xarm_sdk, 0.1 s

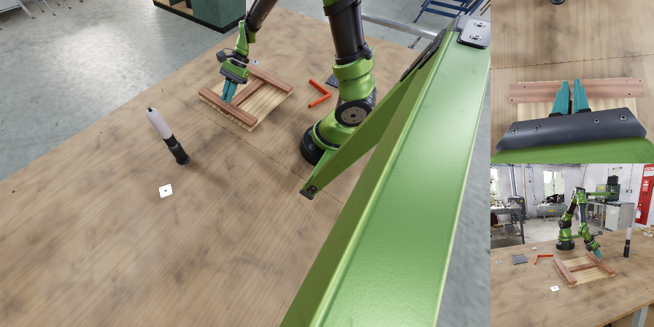R 403 72 76, 5 54 -84, 99 6 10, 10. Camera 19 449 527, 29 -37 -88, -79 -61 0
arm.set_servo_cartesian([402.9, 71.9, 75.8, 173.3, -32.3, 97.1])
arm.set_gripper_position(92)

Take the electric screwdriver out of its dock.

arm.set_servo_cartesian([372.0, 97.9, 84.3, 165.7, -23.9, 110.9])
arm.set_gripper_position(458)
